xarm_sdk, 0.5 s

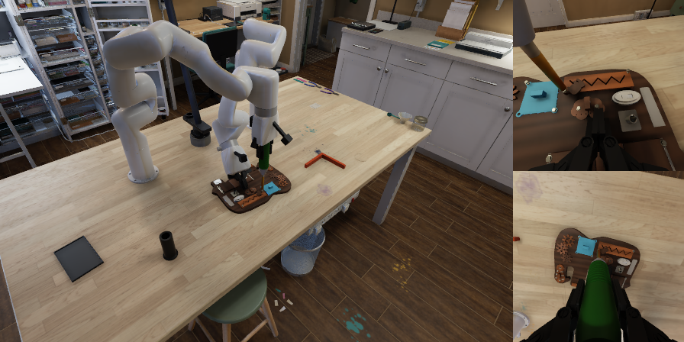R 482 -26 221, 2 0 -100, 14 -99 0, 37. L 415 -67 39, 75 -17 -64, -22 -98 0, 0. Camera 1099 -630 826, -57 53 -63, 66 75 2
right.set_servo_cartesian([482.1, -25.5, 220.7, 179.8, -1.0, 8.2])
right.set_gripper_position(350)
left.set_servo_cartesian([414.8, -66.6, 39.4, 179.9, -50.3, -12.5])
left.set_gripper_position(0)

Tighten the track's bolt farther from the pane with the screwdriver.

right.set_servo_cartesian([490.6, -105.6, 240.9, 179.9, -1.1, 8.1])
right.set_gripper_position(4)
left.set_servo_cartesian([414.9, -66.5, 28.5, 179.7, -49.7, -12.6])
